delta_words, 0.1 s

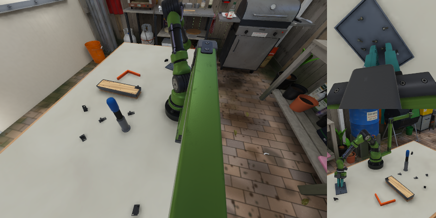R 120 518 883, -16 94 30, 89 0 46, 18. Camera 540, 0 78 62, 100 0 0

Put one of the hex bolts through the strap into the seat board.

R right 2 up 13 away 1 tipnear 2 cw 2
